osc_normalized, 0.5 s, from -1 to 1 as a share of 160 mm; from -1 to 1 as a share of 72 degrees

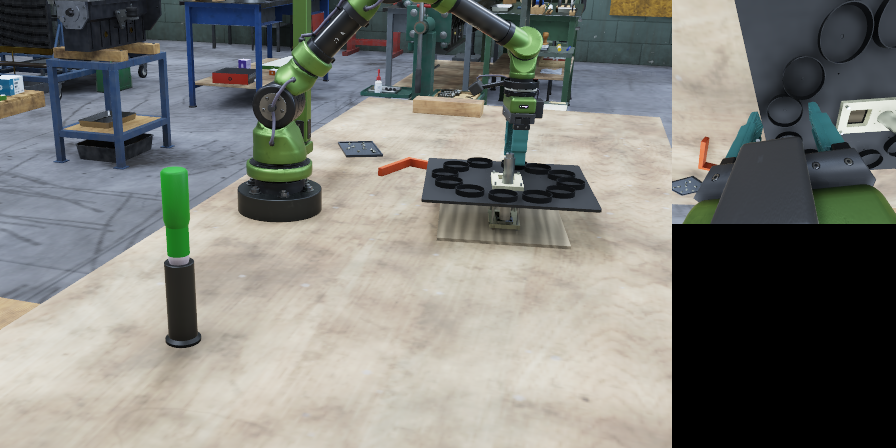R 443 181 111, 0 0 -100, 26 -97 0, 68. Camera 563 -1418 504, -28 90 -33, 95 30 1

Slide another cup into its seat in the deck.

[0.002, -0.001, -0.068, 0.000, 0.000, 0.000, -0.44]
